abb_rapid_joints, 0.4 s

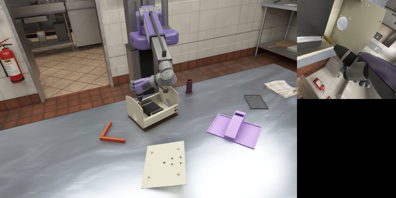R joints 12 75 208 -67 -105 16, 555 -301 169, -93 -33 -19, 37 -89 -26, 0, tips 37 65 102, 19 31 75, 5 29 74, -8 26 68, -19 28 64. Torso joints 692. Base. Camera 1535 -523 711, -81 26 -53, 34 94 -6
MoveAbsJ [12.3,74.8,208.0,-66.6,-104.5,15.7], vmax, fine, tool0;
g_MoveTo 0.0;
Set_thumb [36.8,65.1,102.2];
Set_index [19.1,31.1,75.1];
Set_middle [5.1,28.7,74.1];
Set_ring [-8.4,26.0,68.4];
Set_little [-19.3,28.1,64.3];
Set_torso [691.8];
Set_base [0.0,0.0,0.0];

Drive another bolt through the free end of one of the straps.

MoveAbsJ [12.5,74.8,208.6,-66.3,-104.2,15.7], vmax, fine, tool0;
Set_thumb [33.7,74.9,95.3];
Set_index [19.1,30.1,52.2];
Set_middle [5.9,28.7,72.8];
Set_ring [-8.7,28.9,53.4];
Set_little [-18.1,28.6,64.6];
Set_base [0.2,0.0,0.0];
